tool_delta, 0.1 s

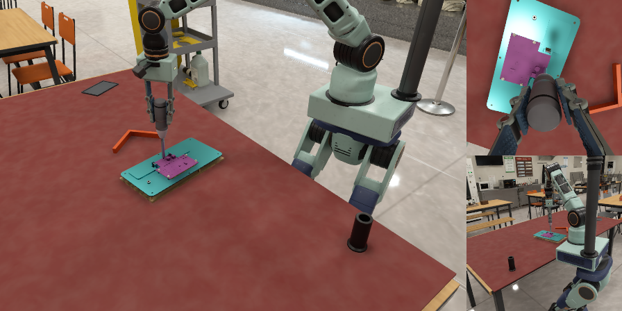R -216 486 930, -6 100 3, -99 -7 15, 36. Base. Camera 671, 0 56 83, 100 1 0

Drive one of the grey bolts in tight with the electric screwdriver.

R498510500506502500484 B500500500
